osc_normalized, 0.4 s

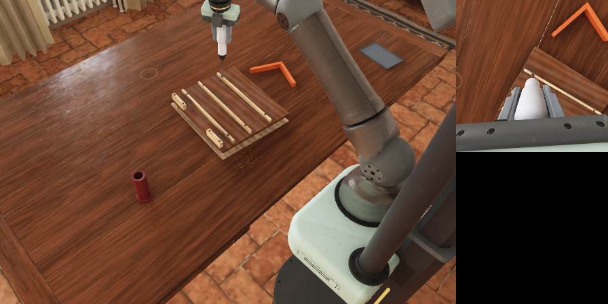R 708 -105 214, 6 -10 -99, -87 -50 0, 34. Base. Camera -118 625 963, 47 -43 -77, -68 -74 0

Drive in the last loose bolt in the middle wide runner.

[0.001, 0.009, 0.086, 0.000, 0.000, 0.000, 0.56, 0.000, 0.000, 0.000]
